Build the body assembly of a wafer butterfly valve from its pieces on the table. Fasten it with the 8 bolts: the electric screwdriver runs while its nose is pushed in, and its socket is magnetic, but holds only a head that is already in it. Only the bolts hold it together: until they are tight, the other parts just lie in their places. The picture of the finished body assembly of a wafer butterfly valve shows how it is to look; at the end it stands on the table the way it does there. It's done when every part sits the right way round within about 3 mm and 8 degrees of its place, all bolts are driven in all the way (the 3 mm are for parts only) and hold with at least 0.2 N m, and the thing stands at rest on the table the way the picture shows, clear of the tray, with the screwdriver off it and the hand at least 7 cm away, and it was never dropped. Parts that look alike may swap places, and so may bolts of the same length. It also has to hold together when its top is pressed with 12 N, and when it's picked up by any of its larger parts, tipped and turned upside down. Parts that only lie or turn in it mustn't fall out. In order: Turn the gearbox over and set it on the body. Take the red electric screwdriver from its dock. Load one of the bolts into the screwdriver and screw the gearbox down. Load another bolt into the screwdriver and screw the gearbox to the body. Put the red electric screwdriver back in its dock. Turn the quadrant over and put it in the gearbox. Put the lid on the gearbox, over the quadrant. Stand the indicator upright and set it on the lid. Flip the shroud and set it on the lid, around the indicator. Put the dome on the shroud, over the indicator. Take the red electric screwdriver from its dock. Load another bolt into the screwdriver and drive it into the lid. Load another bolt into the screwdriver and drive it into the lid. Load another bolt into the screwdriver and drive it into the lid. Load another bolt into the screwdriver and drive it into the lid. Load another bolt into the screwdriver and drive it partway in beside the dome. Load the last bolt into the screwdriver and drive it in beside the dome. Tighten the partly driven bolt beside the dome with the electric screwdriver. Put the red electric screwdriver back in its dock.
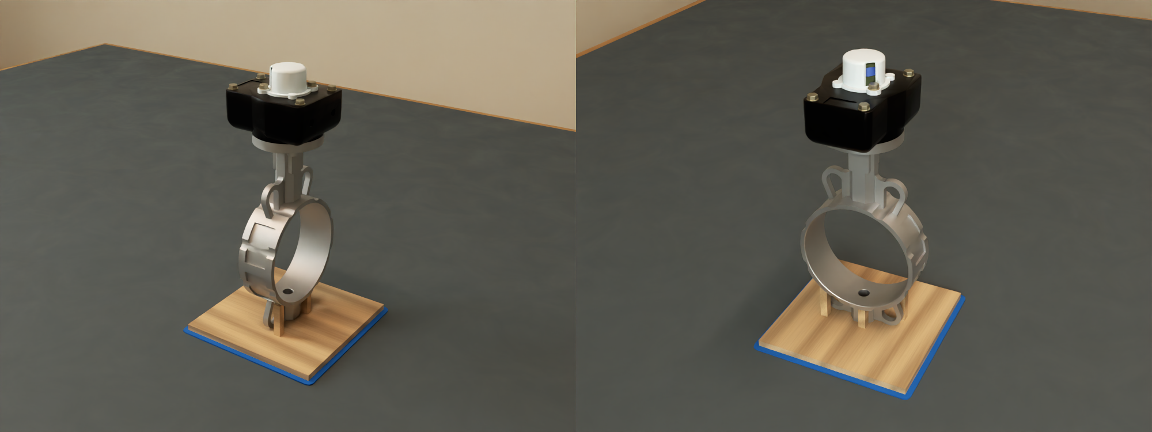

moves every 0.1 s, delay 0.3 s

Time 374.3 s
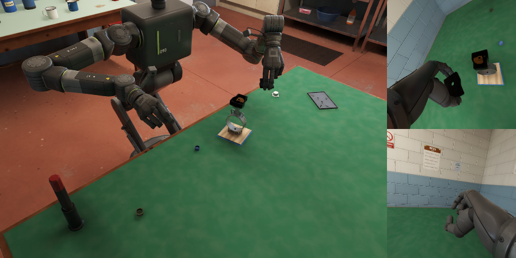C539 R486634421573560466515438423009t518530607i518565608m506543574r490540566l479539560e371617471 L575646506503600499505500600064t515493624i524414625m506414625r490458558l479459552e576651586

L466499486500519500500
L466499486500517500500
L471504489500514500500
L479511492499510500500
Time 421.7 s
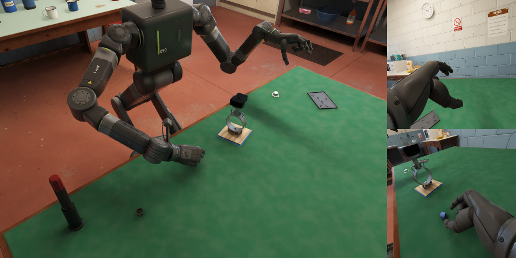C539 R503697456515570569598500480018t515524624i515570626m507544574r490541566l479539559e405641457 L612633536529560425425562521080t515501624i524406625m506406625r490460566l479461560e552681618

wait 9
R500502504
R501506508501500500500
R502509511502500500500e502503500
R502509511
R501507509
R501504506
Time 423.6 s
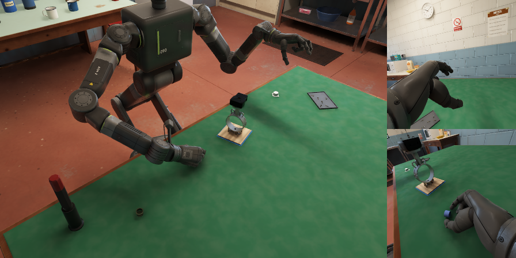C539 R504701461515569571598500480018t515524624i515570626m507544574r490541566l479539559e406642458 L612633536529560425425562521080t515501624i524406625m506406625r490460566l479461560e552681618

Rt500502500i500496499
hold
Rt500506499i501492498m500500498r500500498l500500499
Rt500507499i501493499m500500497r500500497l501500497
Rm500500497
Rt500504499i500497500m500500497r500500497l501500497
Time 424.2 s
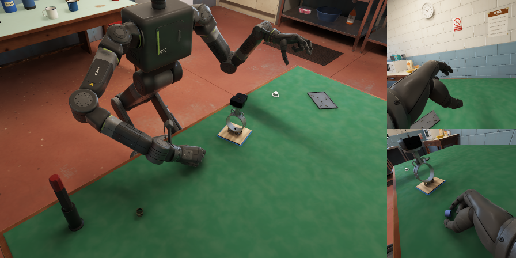C539 R504702461515569571598500480016t516524624i515568625m507544574r490541566l479539559e406643458 L612633536529560425425562521080t515501624i524406625m506406625r490460566l479461560e552681618

Rt500504499i500497499m500500497r500500497l500500498
Rm500500497l500500498
Ri501496499m500500497r500500497l500500498
Rm500500497l500501498
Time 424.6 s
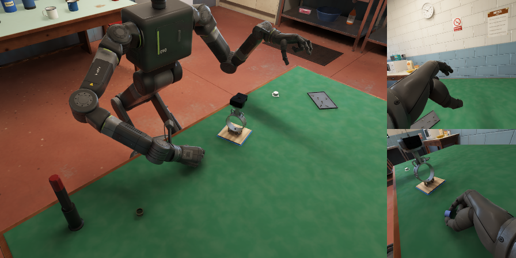C539 R504702461515569571598500480008t516530624i516562624m507544571r490540563l479539557e406643458 L612633536529560425425562521080t515501624i524406625m506406625r490460566l479461560e552681618

Rm500500497r500501498
Rl500501499
R500498501t500504499m500501498l500501499
R500495501r499501499
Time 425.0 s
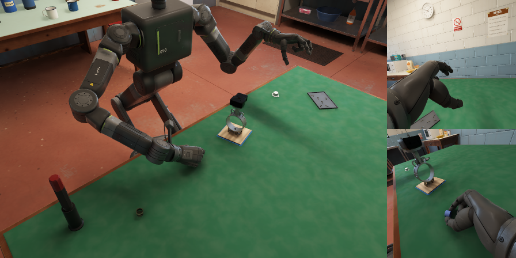C539 R504702461515569571598500480007t516530623i516561624m507544567r490540559l479539554e406643458 L612633536529560425425562521080t515501624i524406625m506406625r490460566l479461560e552681618

R499491501
R499486500
R500484500
R500485501501499500500
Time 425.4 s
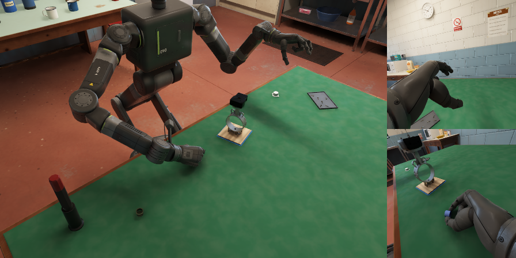C539 R504702461515569571598500480007t516531623i516561624m507544565r491541558l479541552e406643458 L612633536529560425425562521080t515501624i524406625m506406625r490460566l479461560e552681618

R500488501
R500492501
hold
hold
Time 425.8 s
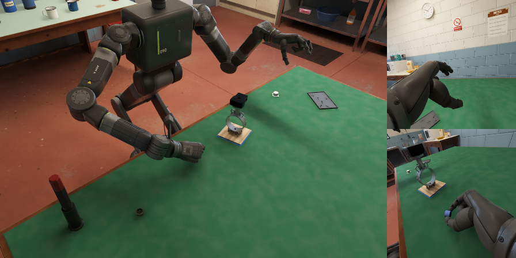C539 R504696461515569571598500480007t516531623i516561624m507545564r490542558l479541552e404640457 L612633536529560425425562521080t515501624i524406625m506406625r490460566l479461560e552681618

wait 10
Rt501504499
hold
hold
Ri500496499
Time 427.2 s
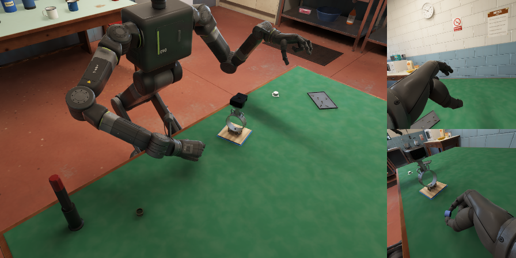C539 R504694461514569571598500480007t516531623i516561624m507545564r490542558l479541552e404640457 L612633536529560425425562521080t515501624i524406625m506406625r490460566l479461560e552681618

hold
Rt501503500
hold
Rt500504499
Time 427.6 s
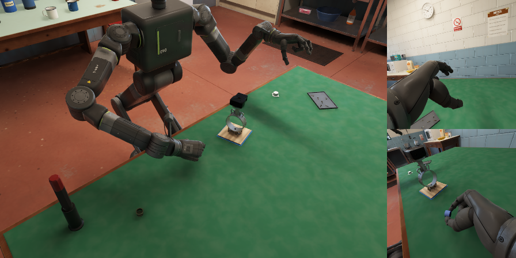C539 R504694461514569571598500480007t516531623i516561624m507545564r490542558l479541552e404640457 L612633536529560425425562521080t515501624i524406625m506406625r490460566l479461560e552681618

Rt500505499
hold
hold
hold
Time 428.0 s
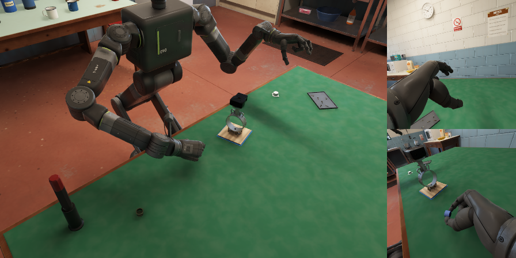C539 R504694461514569571598500480007t517530624i516561624m507545564r490542558l479541552e404640457 L612633536529560425425562521080t515501624i524406625m506406625r490460566l479461560e552681618

Ri500495499
hold
hold
Rt500505499
hold
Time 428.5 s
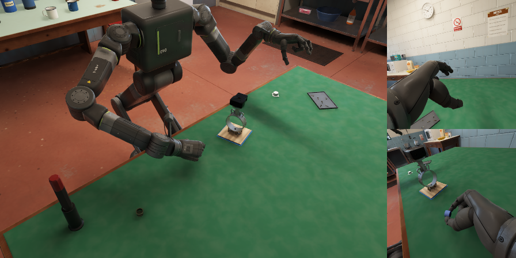C539 R504694461514569571598500480007t516531624i516561624m507545564r490542558l479541552e404640457 L612633536529560425425562521080t515501624i524406625m506406625r490460566l479461560e552681618

hold
hold
Ri501494499
R499493501498499499500
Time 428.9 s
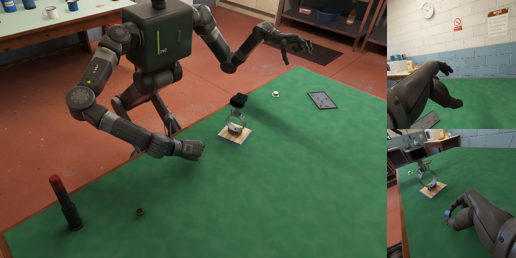C539 R504694461514569571598500480007t516531624i516561625m507545564r490542558l479541552e404640457 L612633536529560425425562521080t515501624i524406625m506406625r490460566l479461560e552681618

R499487501497498498500
R500486501492494495500t500506499
R501490502488490493500i501494498
R501493504484487491500e501496499
R501495505482485490500i501493498
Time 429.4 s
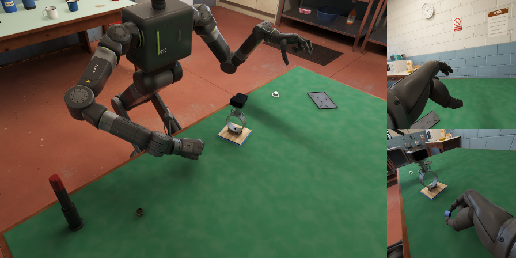C539 R504692461514570570598498482007t516531624i516561625m507545564r490542558l479541552e403639457 L612633536529560425425562521080t515501624i524406625m506406625r490460566l479461560e552681618

R500497505481485489500
R500500505481486488500t500507498
R500501504481486488500
R500501504481487489500
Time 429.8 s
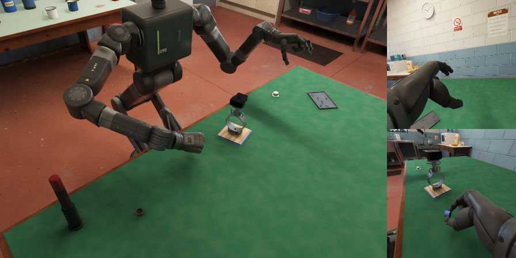C539 R504690462513582556599485500007t516531624i516560625m507545564r490542558l479541552e403637457 L612633536529560425425562521080t515501624i524406625m506406625r490460566l479461560e551681618

R499502505481487489500
R498502505480487489500e493499501
R499502504480488488500
R499502504480488489500
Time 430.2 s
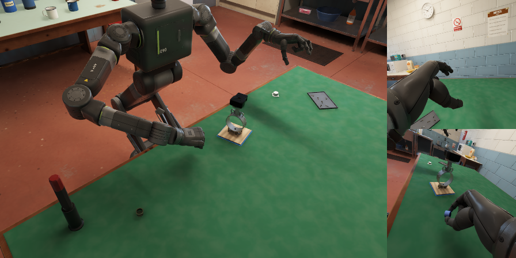C539 R504690463518592536593472525006t516531624i516560625m507545564r490542558l479541552e402638458 L612633536529560425425562521080t515501624i524406625m506406625r490460566l479461560e551681618

R498502504480489489500
R498502504479489489500
R498503503478489489500
R498504504478490490500
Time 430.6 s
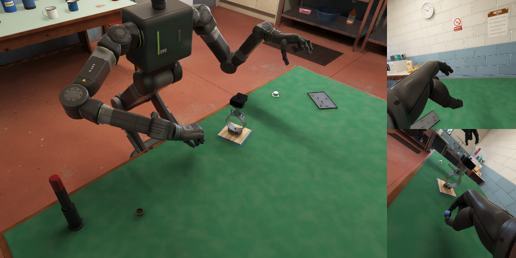C539 R504692463529595514581468549006t516531624i516561625m507545564r490542558l479541552e399639458 L612633536529560425425562521080t515501624i524406625m506406625r490460566l479461560e552682618

R498504503479491490500e491497503
R499504503478491491500
R499504503479492492500
R499505503481493493500
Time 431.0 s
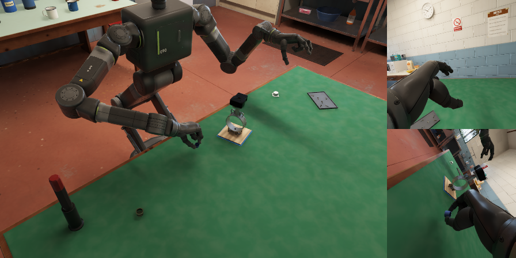C539 R504693464541591493569474567006t516531624i516561625m507545564r490542558l479541552e395639460 L612633536529560425425562521080t515501624i524406625m506406625r490460566l479461560e552682618

R499507503485494494500
R499508502488496496500
R500510501493498498500t501506499
R500512501
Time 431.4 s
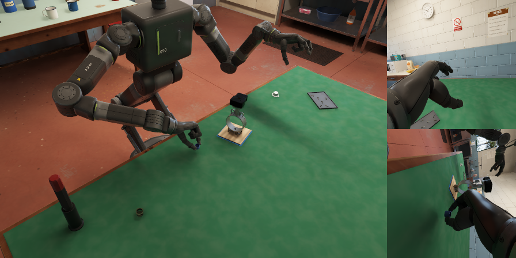C539 R504694464554580473558488580006t516531624i516560625m507545564r490542558l479541552e392638461 L612633536529560425425562521080t515501624i524406625m506406625r490460566l479461560e552681618

R500509501
R500504501
hold
hold
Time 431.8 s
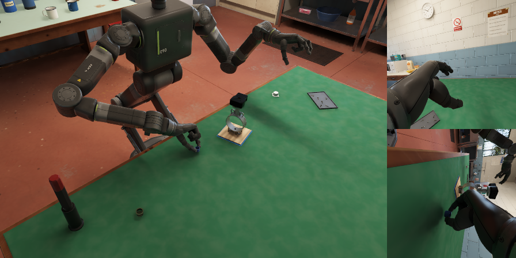C539 R504699464559573465554497584006t516531624i516560625m507545564r490542558l479541552e391640462 L612633536529560425425562521080t515501624i524406625m506406625r490460566l479461560e552681618

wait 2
R500500500
hold
R500501500
R500501500
R500501500
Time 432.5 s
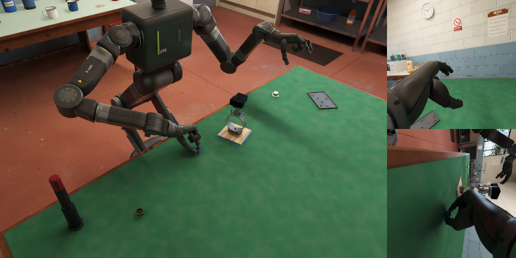C539 R504700464559573465554497584006t516531624i516560625m507545564r490542558l479541552e392641462 L612633536529560425425562521080t515501624i524406625m506406625r490460566l479461560e552681618

R500501500
hold
R500501500
hold
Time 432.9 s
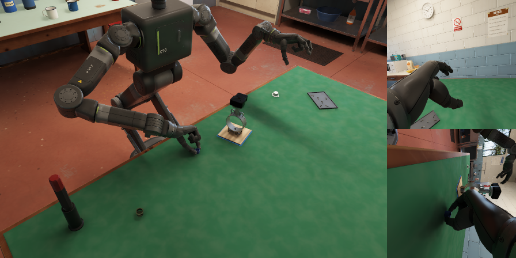C539 R505701464559573465554497584006t516531624i516560625m507545564r490542558l479541552e392641462 L612633536529560425425562521080t515501624i524406625m506406625r490460566l479461560e552681618

R500499500
hold
hold
hold
hold
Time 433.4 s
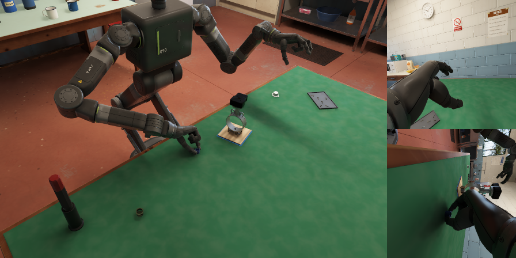C539 R505701464559573465554497584006t516531624i516560625m507545564r490542558l479541552e392641462 L612633536529560425425562521080t515501624i524406625m506406625r490460566l479461560e552681618

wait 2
Rt500503499i500497499
Rt499500500i500499500
Rt500499500i500501500
Rt500498500i500502500
Rt501498500i500502500
Ri500502500
Rt500499500m500500502r500500501l500500501
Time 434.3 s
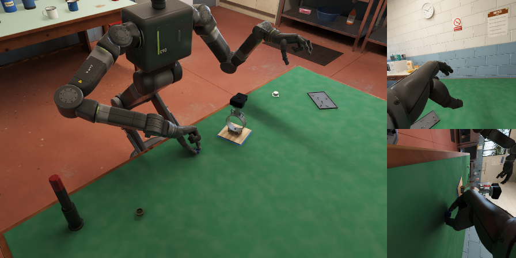C539 R505701464559573465554497584008t515530625i516561625m507545564r490542558l479541552e392641462 L612633536529560425425562521080t515501624i524406625m506406625r490460566l479461560e552681618

R499499501i500502500m500498504r500499504
Rt499496500i499506500m500499504l501497503
Rt499495500m500498505l501497504
Ri500505500r500500502
Ri500502500m499499504r500500502
Rt500499500r500500502l500500502
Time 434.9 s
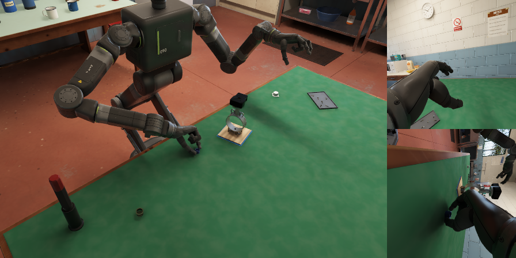C539 R504701464559573465554497584012t515527624i515566625m507543567r490541561l479540554e392641462 L612633536529560425425562521080t515501624i524406625m506406625r490460566l479461560e552681618

Rm499501503r500500502
R499497501r500500502
R497492502r500500502l500501501
R496486503m500501501
R495482504l500501501
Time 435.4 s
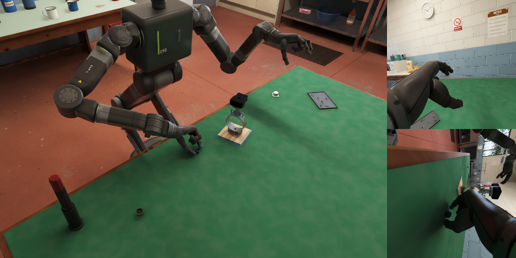C539 R504701464559573465554497584018t515523624i515571625m506542573r490541564l479538558e392641462 L612633536529560425425562521080t515501624i524406625m506406625r490460566l479461560e552681618

R494483503
R495486503
R497490502
hold
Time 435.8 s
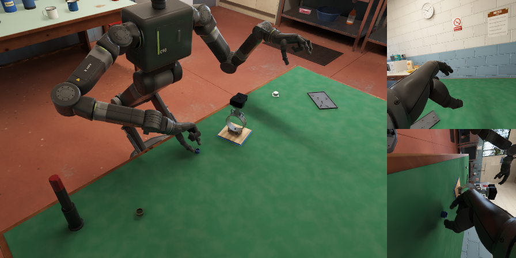C539 R503697465559573465554497584019t515523624i515571625m506543574r490541566l479539559e390639462 L612633536529560425425562521080t515501624i524406625m506406625r490460566l479461560e552681618

hold
hold
hold
hold
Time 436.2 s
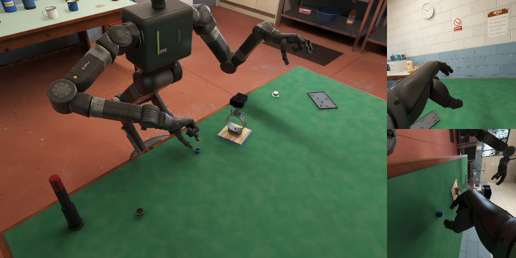C539 R501692466559573465554497584019t515523624i515571625m506543574r490541566l479539559e388636463 L612633536529560425425562521080t515501624i524406625m506406625r490460566l479461560e552681618

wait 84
R499498501t500502500i500499500
R495492503501500501500t500501500
R492486505503501504500
R497485502509504512500
R504487497514507519500
R511492492518508523500
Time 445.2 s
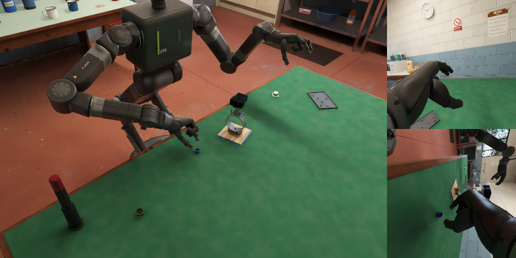C539 R501692466559573465554497584018t515524624i515571625m506543574r490541566l479539559e387636463 L612633536529560425425562521080t515501624i524406625m506406625r490460566l479461560e552682618

R514497491519509525500
R514501491518508524500e544502485
R512503492516507521500
R508505494513506517500
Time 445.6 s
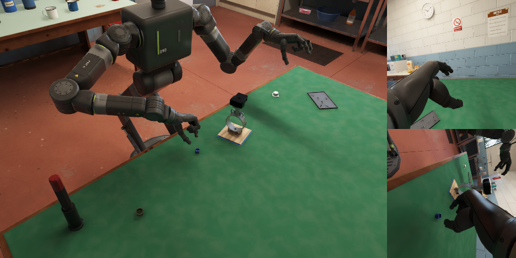C539 R501688466538589476561496579017t515524624i515570625m506543574r490541566l479539559e394634459 L612633536529560425425562521080t515501624i524406625m506406625r490460566l479461560e552681618

R506508496510505514500
R503512498505503508500
R501513499
R499509500
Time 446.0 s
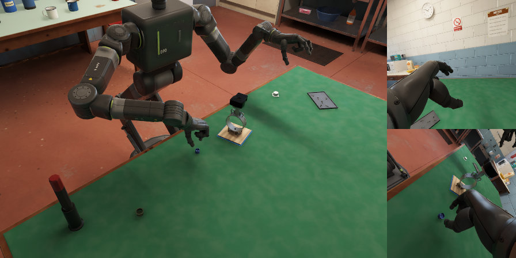C539 R504689463507600496570498572017t515524624i515570625m506543574r490541566l479539559e410636454 L612633536529560425425562521080t515501624i524406625m506406625r490460566l479461560e552682618

hold
hold
hold
hold
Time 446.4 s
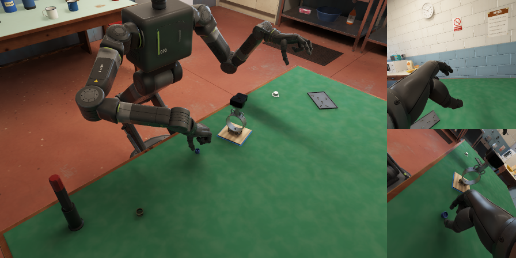C539 R505694463500600500572500570017t515524624i515570625m506543574r490541566l479539559e414638454 L612633536529560425425562521080t515501624i524406625m506406625r490460566l479461560e552682618

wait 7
R500500501
R500507501
R500515501500499501500
R500515501
R500511501500500501500
